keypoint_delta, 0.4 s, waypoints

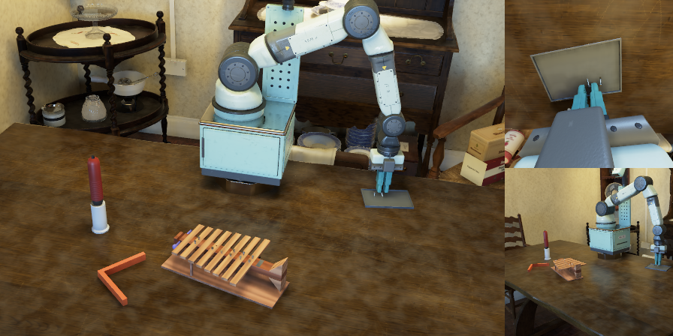R 443 1047 1656, 1 100 -5, -100 1 -1, 11. Camera 1072, 2 51 86, 100 -4 0

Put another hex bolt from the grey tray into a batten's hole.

R499512499
